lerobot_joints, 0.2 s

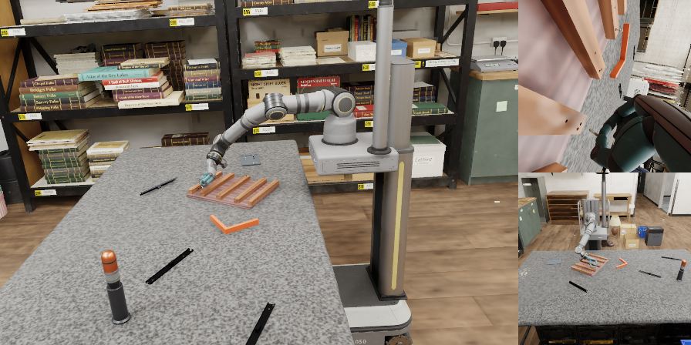R joints -13 83 -41 62 -65 -77 -10, 643 60 57, 72 25 -64, -33 94 0, 0, tips 15 33 90, 16 43 91, 5 37 58. Torso joints 594. Base. Camera 375 1721 743, 1 -93 -36, -100 1 -6
{"j1.pos": -12.8, "j2.pos": 83.0, "j3.pos": -40.7, "j4.pos": 62.2, "j5.pos": -64.7, "j6.pos": -77.1, "j7.pos": -9.5, "grip.pos": 0, "thumb_x.pos": 14.9, "thumb_y.pos": 32.8, "thumb_z.pos": 90.2, "index_x.pos": 15.9, "index_y.pos": 43.3, "index_z.pos": 91.4, "middle_x.pos": 5.0, "middle_y.pos": 37.0, "middle_z.pos": 57.7, "t1.pos": 593.7, "forward.pos": 0.0, "left.pos": 0.0, "turn_left.pos": 0.0}

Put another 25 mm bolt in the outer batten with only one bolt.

{"j1.pos": -13.0, "j2.pos": 83.4, "j3.pos": -40.3, "j4.pos": 62.7, "j5.pos": -64.4, "j6.pos": -76.9, "j7.pos": -10.3, "grip.pos": 0, "thumb_x.pos": 14.9, "thumb_y.pos": 33.8, "thumb_z.pos": 89.4, "index_x.pos": 15.9, "index_y.pos": 42.4, "index_z.pos": 91.0, "middle_x.pos": 4.9, "middle_y.pos": 37.0, "middle_z.pos": 58.6, "t1.pos": 593.8, "forward.pos": 0.0, "left.pos": 0.1, "turn_left.pos": 0.0}
